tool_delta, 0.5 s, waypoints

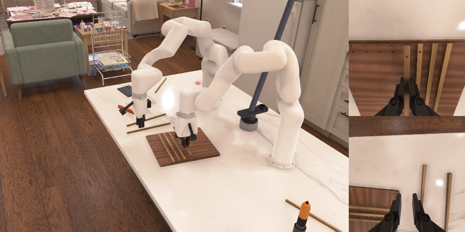R -156 895 1524, 0 100 0, -43 0 90, 22. L 77 920 1383, 0 100 0, -95 0 -31, 9. Camera 1740, 1 49 87, 100 -2 0

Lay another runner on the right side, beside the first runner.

R500500500500500500500 L501500509500501499492
